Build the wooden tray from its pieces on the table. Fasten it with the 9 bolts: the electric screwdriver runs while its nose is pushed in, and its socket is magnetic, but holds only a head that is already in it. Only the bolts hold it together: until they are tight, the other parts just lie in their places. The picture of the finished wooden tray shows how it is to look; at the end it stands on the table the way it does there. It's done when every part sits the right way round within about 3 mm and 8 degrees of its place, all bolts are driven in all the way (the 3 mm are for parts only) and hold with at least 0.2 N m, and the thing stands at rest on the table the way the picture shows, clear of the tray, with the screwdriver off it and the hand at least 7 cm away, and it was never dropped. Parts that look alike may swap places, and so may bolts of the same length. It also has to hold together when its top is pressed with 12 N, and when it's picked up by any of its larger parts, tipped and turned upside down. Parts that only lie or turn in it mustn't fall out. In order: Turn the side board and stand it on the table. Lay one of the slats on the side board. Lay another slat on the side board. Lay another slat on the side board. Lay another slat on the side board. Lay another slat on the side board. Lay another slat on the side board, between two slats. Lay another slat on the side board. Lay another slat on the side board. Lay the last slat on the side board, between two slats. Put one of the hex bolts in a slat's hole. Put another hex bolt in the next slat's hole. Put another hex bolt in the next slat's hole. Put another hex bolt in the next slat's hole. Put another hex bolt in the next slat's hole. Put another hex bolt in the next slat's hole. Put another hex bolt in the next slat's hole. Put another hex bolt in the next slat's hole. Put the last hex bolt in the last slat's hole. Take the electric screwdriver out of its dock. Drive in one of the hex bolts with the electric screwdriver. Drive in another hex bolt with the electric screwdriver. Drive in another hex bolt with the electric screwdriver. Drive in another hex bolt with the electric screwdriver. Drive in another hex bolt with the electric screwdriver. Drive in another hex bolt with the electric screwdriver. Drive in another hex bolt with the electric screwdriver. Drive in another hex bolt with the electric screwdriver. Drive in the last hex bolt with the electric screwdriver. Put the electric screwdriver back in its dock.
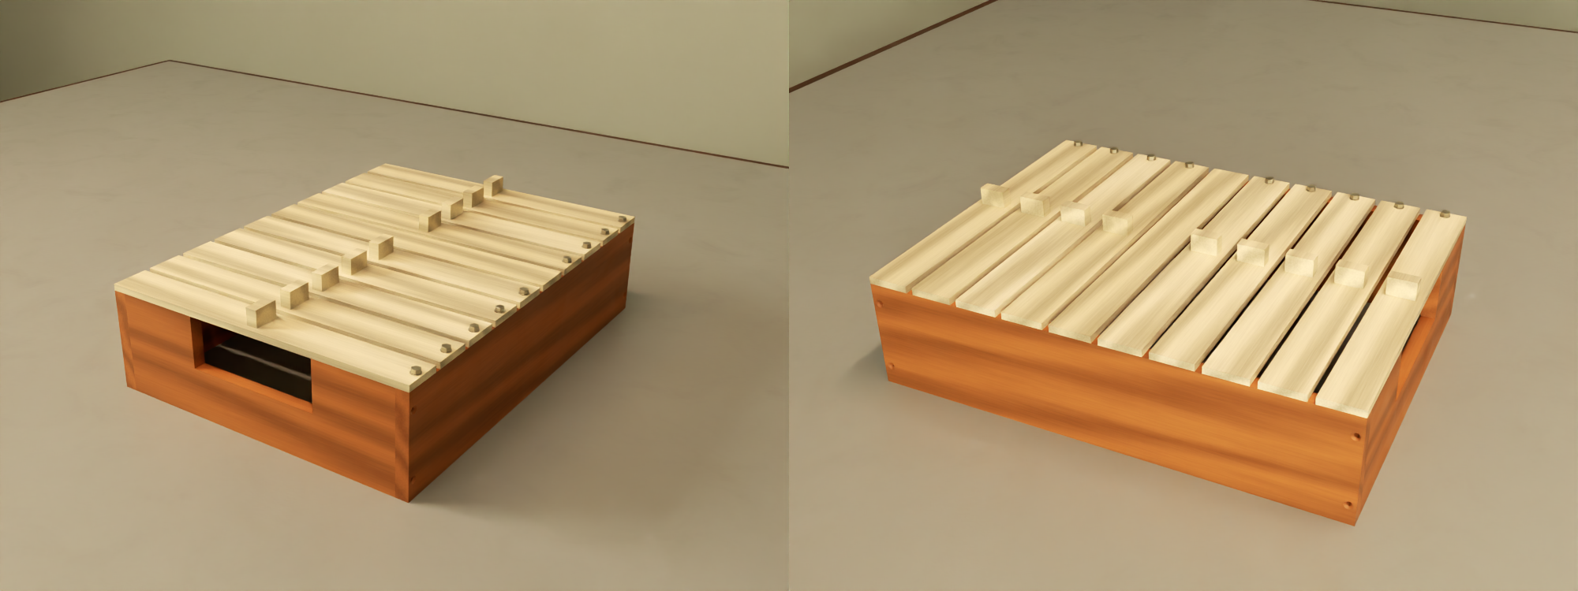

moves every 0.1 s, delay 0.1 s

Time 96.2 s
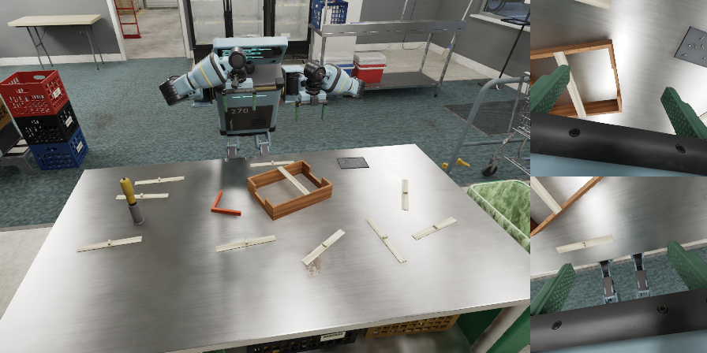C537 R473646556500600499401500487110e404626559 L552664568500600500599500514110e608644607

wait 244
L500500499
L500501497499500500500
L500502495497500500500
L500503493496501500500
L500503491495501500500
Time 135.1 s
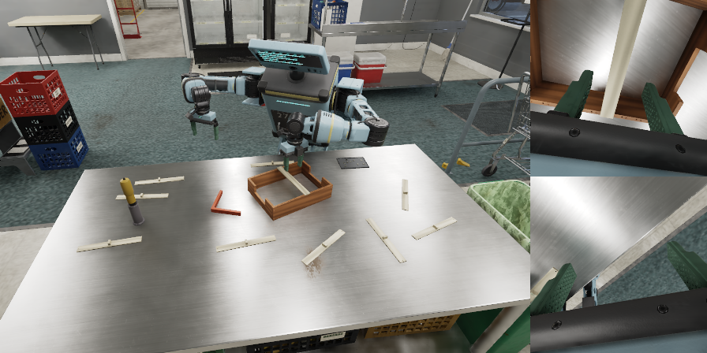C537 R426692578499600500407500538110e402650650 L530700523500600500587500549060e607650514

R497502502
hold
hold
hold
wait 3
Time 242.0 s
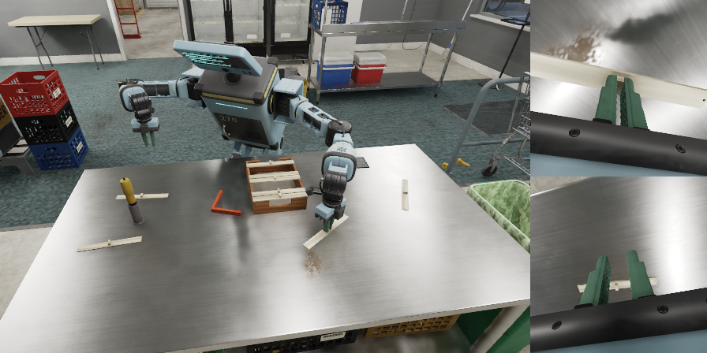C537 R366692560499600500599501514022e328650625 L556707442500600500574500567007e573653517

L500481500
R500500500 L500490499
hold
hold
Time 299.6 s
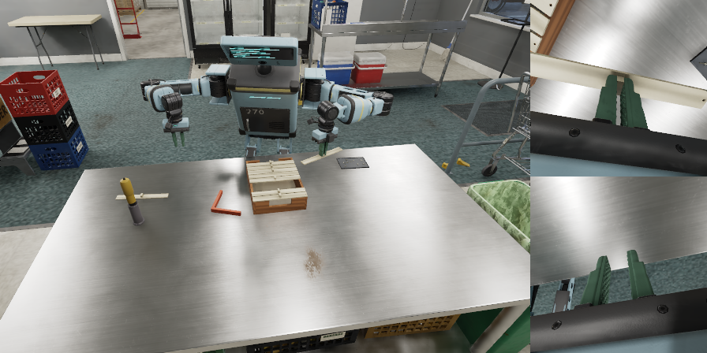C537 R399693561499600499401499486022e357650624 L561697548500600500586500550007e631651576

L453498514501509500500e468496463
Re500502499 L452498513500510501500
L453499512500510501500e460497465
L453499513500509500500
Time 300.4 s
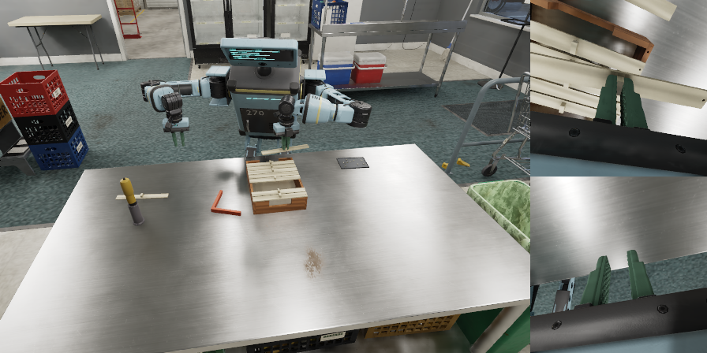C537 R399693561499600499401499486022e357651624 L518697560500600500597500523007e591649547

L465519509500507500500
L478533506500504501500
L491532503500502501500
L498519501
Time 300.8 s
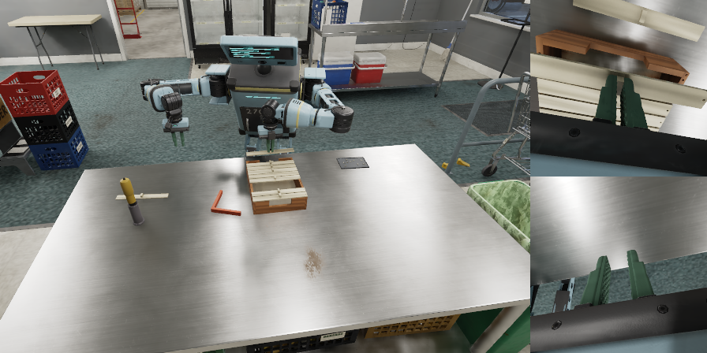C537 R399693561499600499401499486022e357649624 L505707564501600501599499515007e580655544

L501510500
L501506500
hold
L500501500
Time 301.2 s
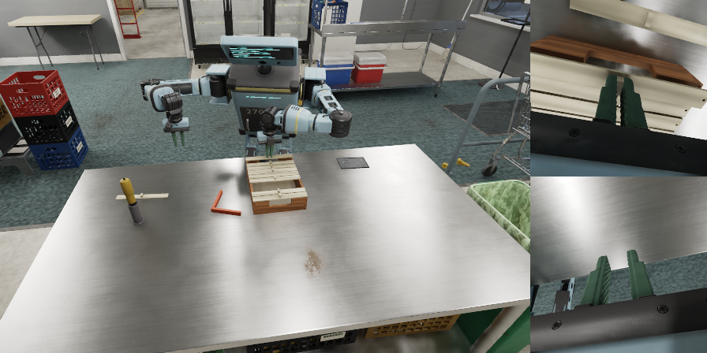C537 R399693561499600499401499486022e357649624 L505711564500600500599500514007e580657544

hold
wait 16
L500501500
L501503500
L501505500
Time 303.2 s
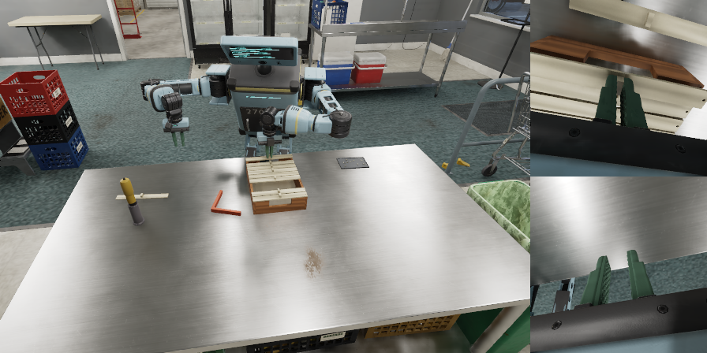C537 R399693561499600499401499486022e357649624 L505712564500600500599500514007e580657544

L501506500499500500500
L501506500
L500504500
L500503500
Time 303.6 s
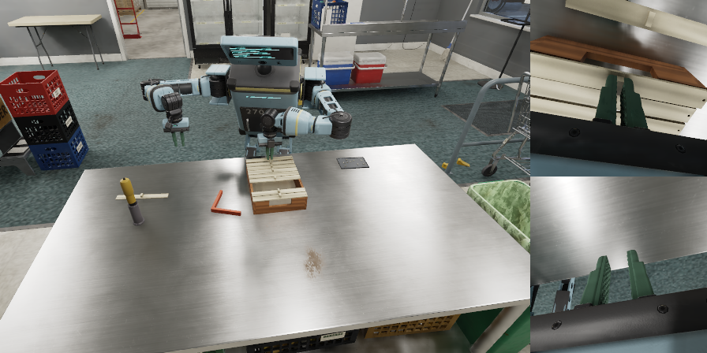C537 R399693561499600499401499486022e357649624 L505714564500600499599500514007e580659545

L500503500
L501503500
hold
L501502500
hold
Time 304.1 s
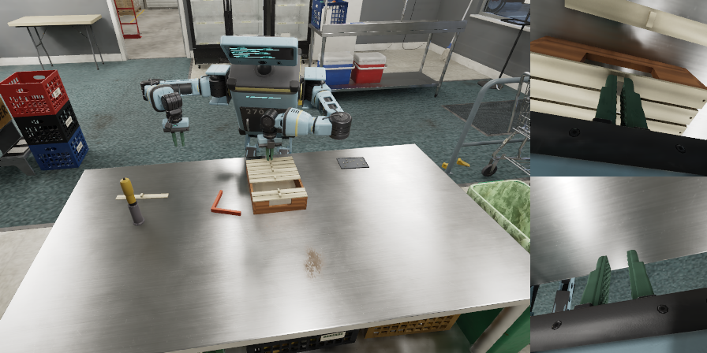C537 R399693561499600499401499486022e357649624 L505715564500600499599500514007e580659545

hold
hold
hold
L501501500500500500500
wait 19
R499500499500502500500 L501501500500500500514
R497500497500506500500
R495502493500513500505 L501499500
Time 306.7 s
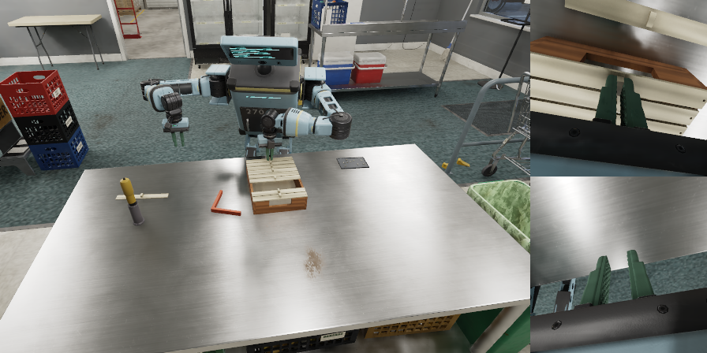C537 R399693560499600499401499490022e357649624 L506715564500600500599500514020e581659545

R491503489500522500500 L500493500
R487504485500529500500 L499484500
R485505481500535500500 L499473500
R484506480500539500500 L506467498
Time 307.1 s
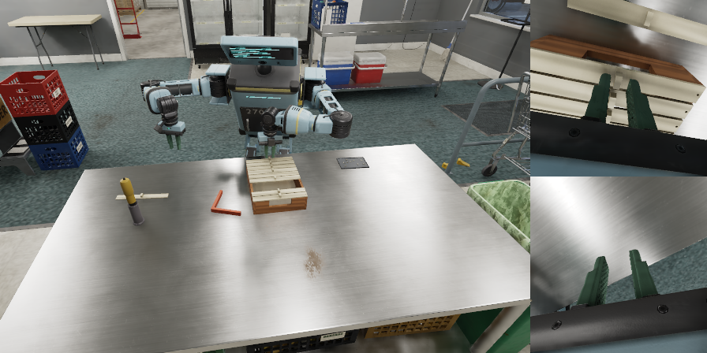C537 R393695554499600500405499532027e358650621 L505708564500600499599500514021e580656544

R483507481500540500500 L519469494500500500504
R484506481500539500500 L531477489
R485506482500539501500 L540486486500500500497e544490515
R485506482500540501505 L545493486
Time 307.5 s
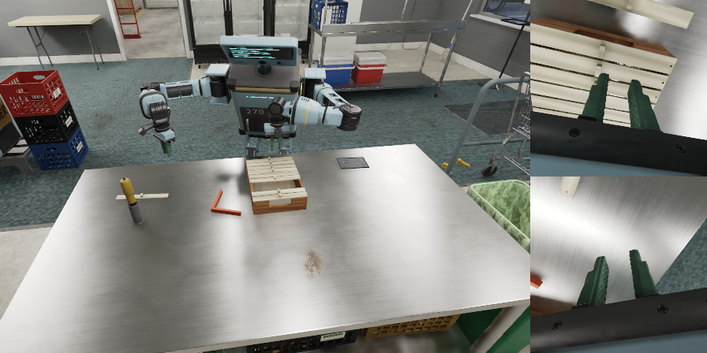C537 R386698545499600500441499581027e359652617 L518698560499600499599501514024e595649548

R484506481499540500500 L546496487
R483506481499540500500 L546497487501500499500
R482506481500539501500 L545497485
R482506481500539501500e505499487 L545497484
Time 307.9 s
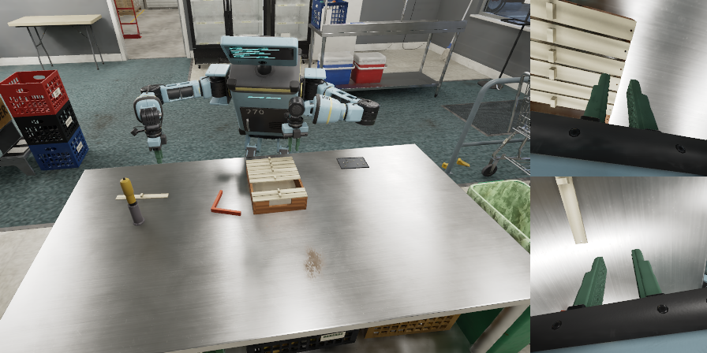C537 R378700537499600500498500600032e361653611 L538696553500600500599500514022e615650560

R483506481500540500500 L545497485
R483505481499540500504 L546497487
R483506481499539500500 L545497488
R482506481500539501500 L545496488
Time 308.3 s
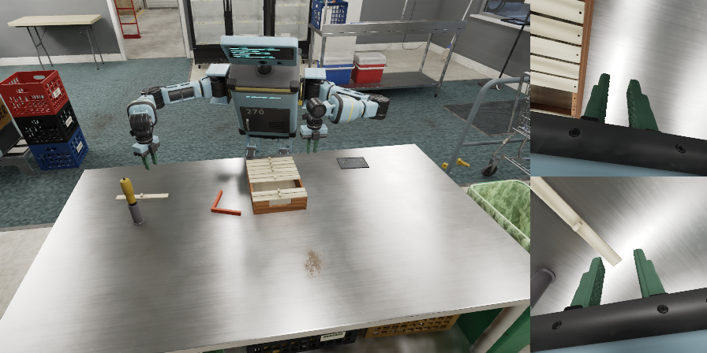C537 R371703529500600500556500583036e363654605 L558695547500600500599500514022e630650575

R483506481500540501500 L545495487
R484506481500540500500 L543495486
R483508480500539500500 L538496487
R484513482499535501500e511501482 L530498490
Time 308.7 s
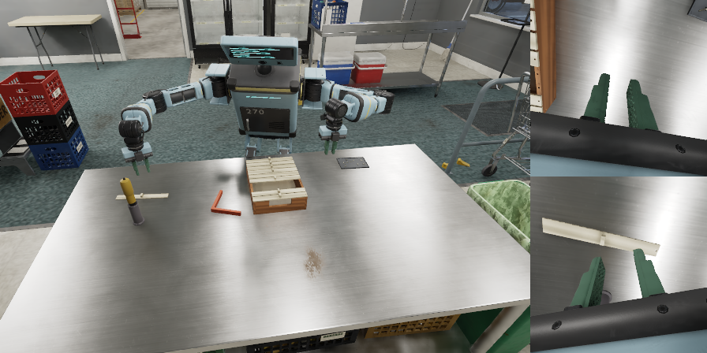C537 R363706520500600501593500536036e368655596 L577693541500600500599500514022e638650588

R487520486499529501500 L520499493
R491522491500519501500 L511499496
R496519496500508500500
R499511499499502500500 L501500499
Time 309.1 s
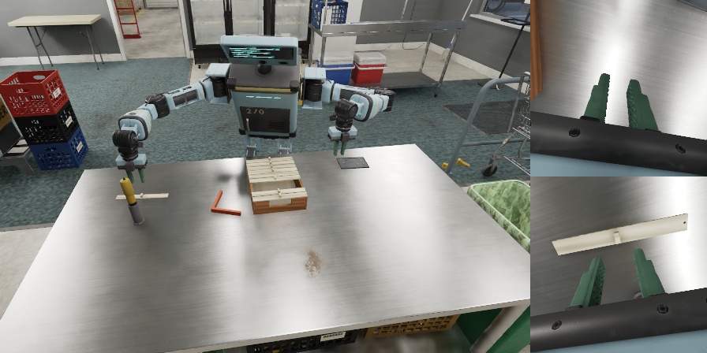C537 R359714516499600500600501506036e372657592 L583692539500600500599500514022e640650591

hold
hold
R500500500
hold
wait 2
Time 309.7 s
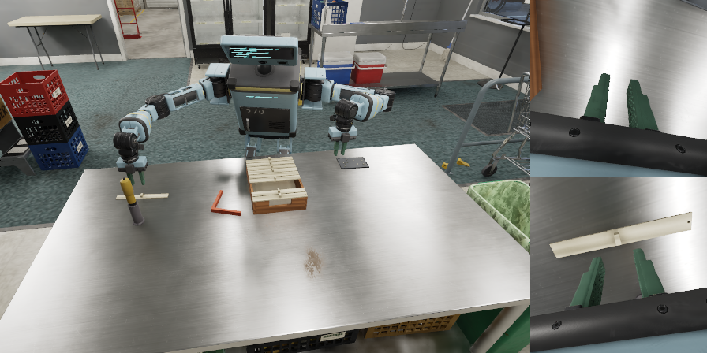C537 R359715516499600500600501506036e372658592 L583692539500600500599500514022e640650591

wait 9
R500501500500500500503
R500504500
R500509501500500500488
R499517501
R499525501500500500493
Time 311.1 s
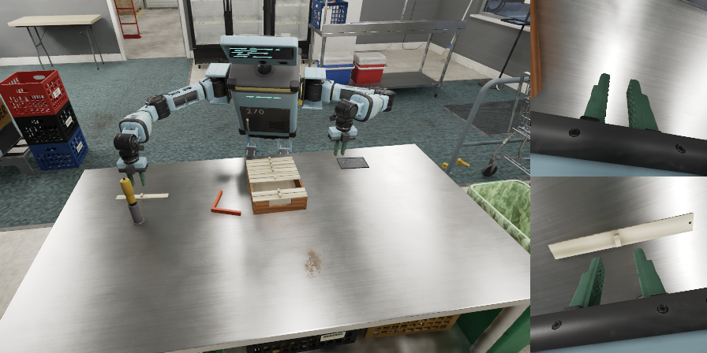C537 R359718516499600500600501506026e372660592 L583692539500600500599500514022e640650591

R500529500
R500529500500501500500
R500521501
R500512501
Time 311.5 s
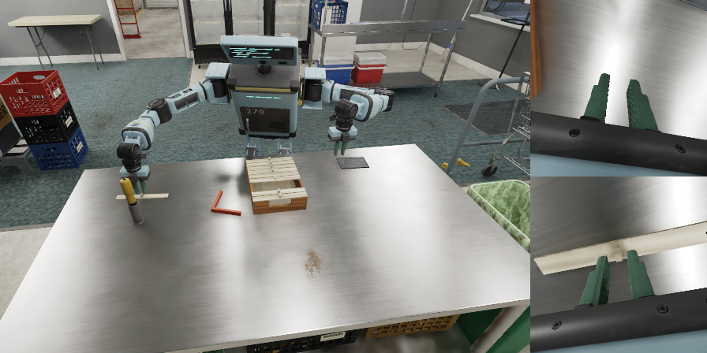C537 R359731517499600500600501505022e373665591 L583692539500600500599500514022e640650591

R500507500
R500504500
hold
hold
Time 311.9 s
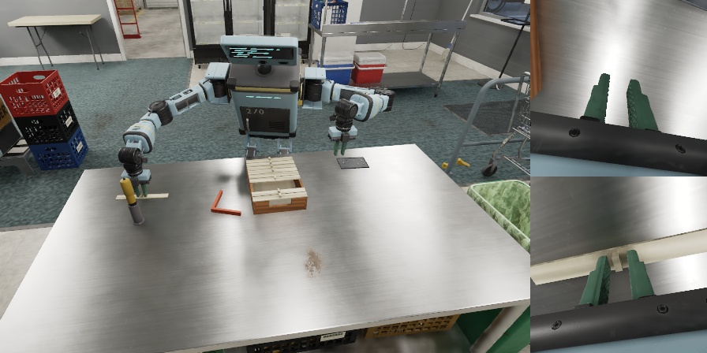C537 R359733517499600500600501505022e374666591 L583692539500600500599500514022e640650591

R500500500500500500478
hold
hold
hold
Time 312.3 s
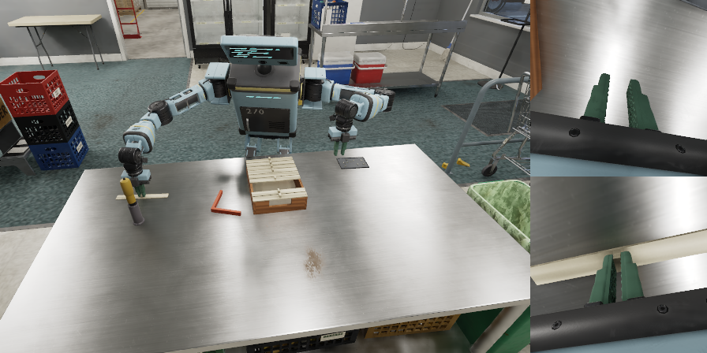C537 R359733517499600500600501505007e374666591 L583692539500600500599500514022e640650591

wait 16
R500499500
R500495500
R500488500
R501476500
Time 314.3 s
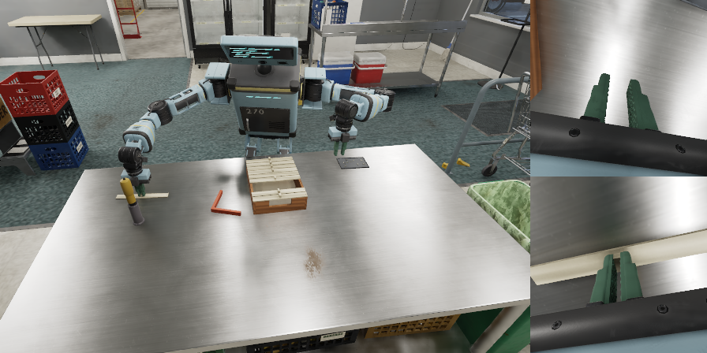C537 R359731517499600500600501505007e373664592 L583692539500600500599500514022e640650591

R501466500
R500457500
R500453500
R500455500
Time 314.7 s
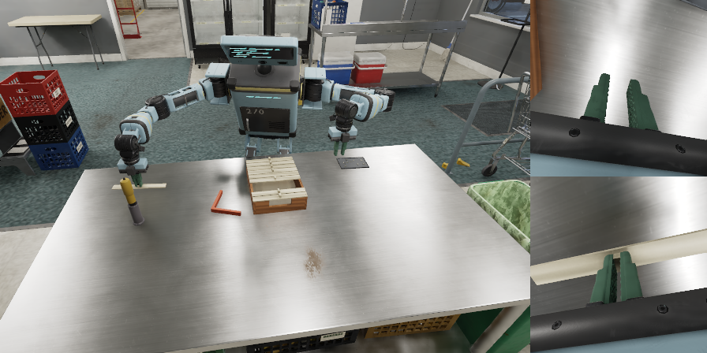C537 R359713517499600499600501505007e371657593 L583692539500600500599500514022e640650591

R500462500
R499473499
R499484499
R500493500
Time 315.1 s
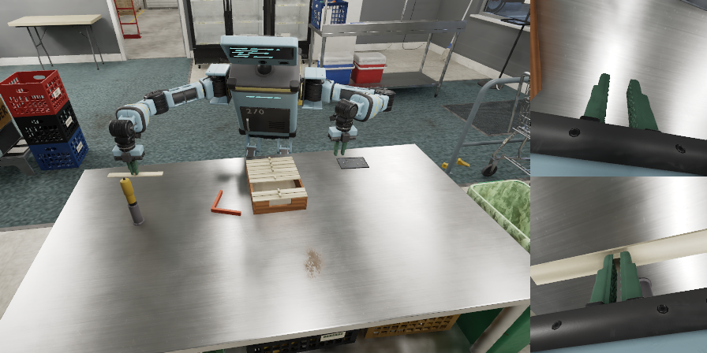C537 R359700516499600500600501505007e371652592 L583692539500600500599500514022e640650591

hold
R500500500
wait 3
B499501501
B493505511
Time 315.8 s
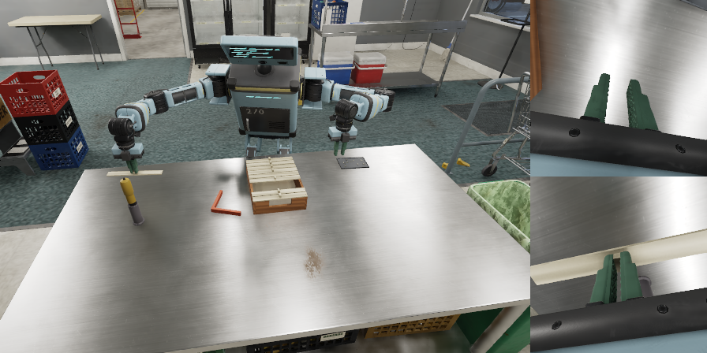C537 R359700516499600500600501505007e371652592 L583692539500600500599500514022e640650591

B482512527
B471519544
B463524555
B461525558
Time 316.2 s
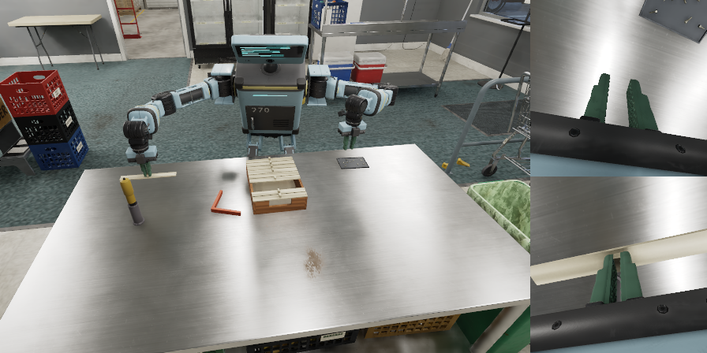C537 R385700510499600500599501517007e388652587 L605692560500600500596500526022e655650618

B464523553
B472518542
B484510525
hold
